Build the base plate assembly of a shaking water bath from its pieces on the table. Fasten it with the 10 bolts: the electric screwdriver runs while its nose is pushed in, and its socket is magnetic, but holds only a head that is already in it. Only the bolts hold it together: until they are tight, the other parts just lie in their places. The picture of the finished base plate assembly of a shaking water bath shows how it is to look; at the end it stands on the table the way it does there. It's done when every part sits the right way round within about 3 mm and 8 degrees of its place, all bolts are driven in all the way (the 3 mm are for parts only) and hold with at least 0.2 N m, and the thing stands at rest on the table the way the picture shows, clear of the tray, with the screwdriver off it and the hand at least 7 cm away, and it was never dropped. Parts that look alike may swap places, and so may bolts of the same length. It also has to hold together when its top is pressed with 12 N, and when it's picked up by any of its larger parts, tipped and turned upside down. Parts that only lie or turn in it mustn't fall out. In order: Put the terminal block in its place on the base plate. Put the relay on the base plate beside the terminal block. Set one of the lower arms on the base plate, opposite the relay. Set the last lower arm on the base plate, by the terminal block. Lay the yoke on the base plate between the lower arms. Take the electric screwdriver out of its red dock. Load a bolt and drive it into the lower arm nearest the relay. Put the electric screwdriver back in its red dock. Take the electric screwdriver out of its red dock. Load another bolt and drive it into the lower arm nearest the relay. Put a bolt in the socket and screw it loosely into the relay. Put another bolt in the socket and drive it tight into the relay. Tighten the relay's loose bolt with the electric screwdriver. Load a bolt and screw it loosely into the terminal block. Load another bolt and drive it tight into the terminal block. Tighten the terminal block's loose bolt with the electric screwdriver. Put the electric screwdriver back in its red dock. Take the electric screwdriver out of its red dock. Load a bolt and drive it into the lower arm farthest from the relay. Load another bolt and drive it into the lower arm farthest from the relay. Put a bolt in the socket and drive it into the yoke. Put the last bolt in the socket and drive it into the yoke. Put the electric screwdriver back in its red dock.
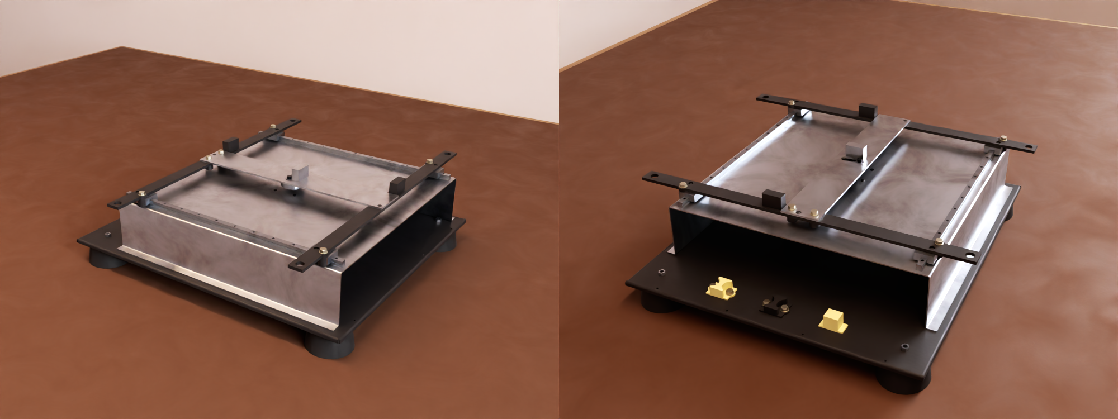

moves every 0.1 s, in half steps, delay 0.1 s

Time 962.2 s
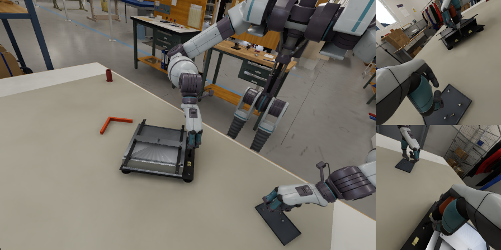C537 R523631391502600501513501401020t520534653i534578654m509572654e498583528 L603647332488599499599512505001t524458633i527425635m509446592e731541353

hold
hold
hold
hold
hold
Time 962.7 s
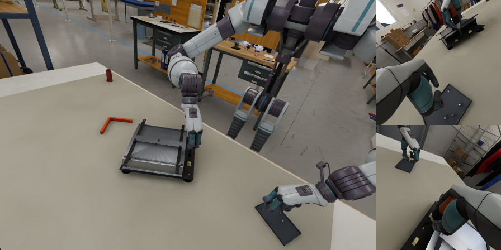C537 R523631391502600501513501401020t520534653i534578654m509572654e498583528 L603647332488599499599512505001t524458633i527425635m509446592e731541353

hold
hold
hold
hold
hold
